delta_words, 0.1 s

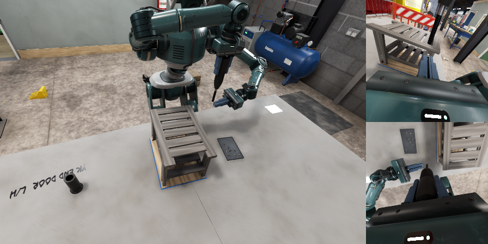R 190 323 661, 0 100 0, -91 -1 -42, 37. L 217 506 677, -90 15 -41, -43 -8 90, 2. Base. Camera 735, 7 69 72, 99 -10 0

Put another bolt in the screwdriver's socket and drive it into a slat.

R up 1 tipaway 0 close 36 L left 19 up 1 near 7 tipnear 5 cw 1 close 2 B500500500
